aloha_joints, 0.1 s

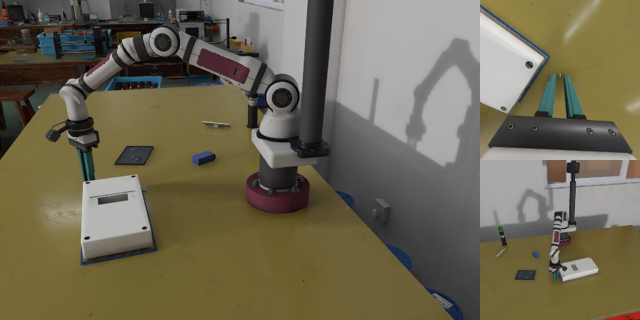R joints 18 61 64 -17 65 107, 499 -161 794, 0 1 -100, 60 -80 0, 16. Camera 314 918 1303, -20 -89 -41, -97 22 0
[0.316, 1.060, 1.111, -0.299, 1.141, 1.863, 0.20]

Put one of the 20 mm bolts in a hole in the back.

[0.314, 1.062, 1.111, -0.303, 1.141, 1.868, 0.16]
